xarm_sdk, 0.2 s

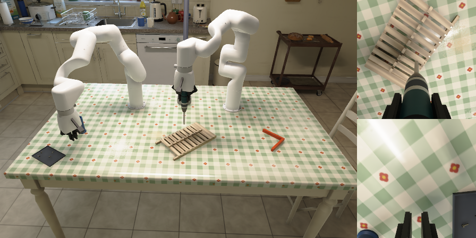R 526 -572 95, -2 -3 -100, 81 -58 0, 11. L 388 3 262, 0 1 -100, -27 -96 -1, 34. Camera 1507 12 891, -82 -3 -57, -4 100 1
right.set_servo_cartesian([525.8, -572.0, 94.8, -179.9, 2.1, 54.5])
right.set_gripper_position(105)
left.set_servo_cartesian([388.0, 3.3, 262.4, -179.5, 0.0, -15.4])
left.set_gripper_position(328)

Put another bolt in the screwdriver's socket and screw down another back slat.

right.set_servo_cartesian([533.9, -621.1, 90.3, -179.7, 4.9, 44.5])
left.set_servo_cartesian([388.0, 3.4, 263.4, -179.5, 0.1, -15.4])
left.set_gripper_position(3)
